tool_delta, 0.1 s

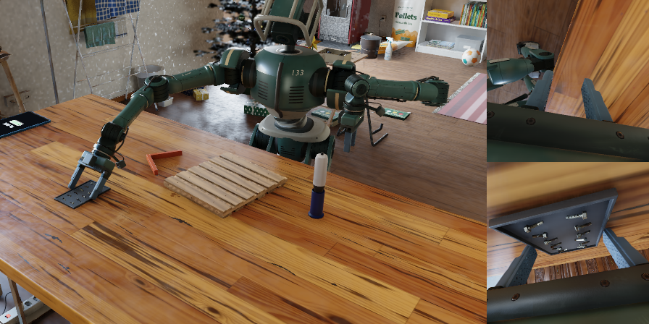R -497 815 1377, -40 71 -58, 82 0 -57, 96. L 369 699 1508, 1 100 1, -47 2 -88, 42. Base. Camera 1592, 1 45 89, 100 -2 0

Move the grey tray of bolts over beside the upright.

R477501478500499500490 L500499500499500500500 B500500500
